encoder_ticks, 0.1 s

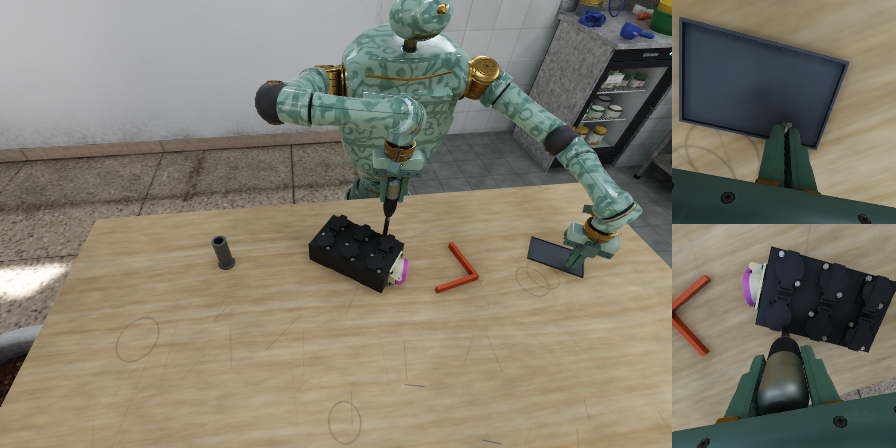R joints 121 31 -95 106 -113 109 48, 492 -111 229, 7 -2 -100, -16 -99 1, 34. L joints 74 45 -56 64 103 -112 14, 606 407 28, 0 -1 -100, 56 83 0, 3. Torso joints 227. Base. Camera 1115 -328 797, -69 8 -72, 12 99 1
3426,2400,965,3250,759,3291,2595,34,2885,2555,1416,2770,3215,779,2211,3,227,0,0,2048

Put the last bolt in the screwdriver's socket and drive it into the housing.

3451,2398,974,3237,774,3310,2577,24,2900,2577,1420,2820,3325,736,2366,4,227,0,0,2048
